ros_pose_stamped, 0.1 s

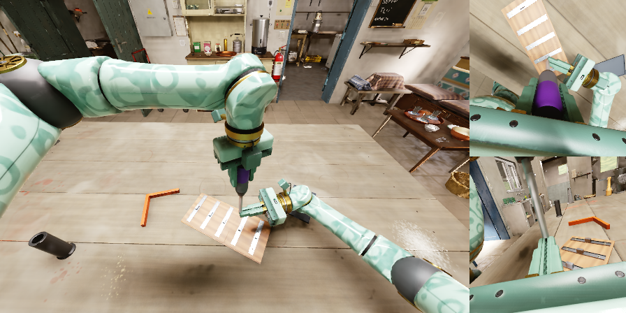R 409 -18 870, -26 96 0, 96 26 0, 2. L 407 -9 1043, -1 0 -100, 43 -90 0, 33. Base. Camera 165 2 1339, 73 2 -68, 2 -100 0
right_pose: {position: {x: 0.4091, y: -0.0181, z: 0.8698}, orientation: {x: -0.427, y: -0.562, z: -0.430, w: 0.562}}
right_gripper: {position: 0.0020}
left_pose: {position: {x: 0.4070, y: -0.0091, z: 1.0428}, orientation: {x: 0.975, y: 0.222, z: -0.003, w: 0.000}}
left_gripper: {position: 0.0335}
base: {forward: 0.0000, left: 0.0000, turn_left: 0.000}

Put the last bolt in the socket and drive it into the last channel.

right_pose: {position: {x: 0.4090, y: -0.0180, z: 0.8691}, orientation: {x: -0.428, y: -0.563, z: -0.430, w: 0.561}}
right_gripper: {position: 0.0037}
left_pose: {position: {x: 0.4075, y: -0.0091, z: 1.0443}, orientation: {x: 0.975, y: 0.222, z: -0.003, w: 0.002}}
left_gripper: {position: 0.0234}
base: {forward: 0.0000, left: -0.0001, turn_left: 0.000}
